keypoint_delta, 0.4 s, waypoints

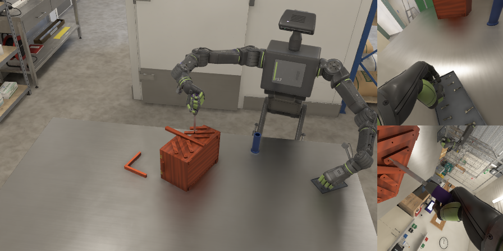R 30 951 1377, -19 27 -94, 97 20 -14, 0, tips 36 62 104, 20 35 71, 6 34 70, -9 31 66, -21 38 55. L 673 1307 1293, -10 96 27, 94 0 33, 0, tips 18 -35 106, 19 -58 108, 7 -43 74, -10 -40 66, -22 -39 60. Base. Camera 2090, 1 60 80, 100 -1 0

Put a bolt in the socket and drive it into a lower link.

R497502491501501501501501501t499502499i502510487m500509488r498512486l501501501 L500500499496500501504500504t500500500i500499500m500500499r500500499l500500500 B500500500
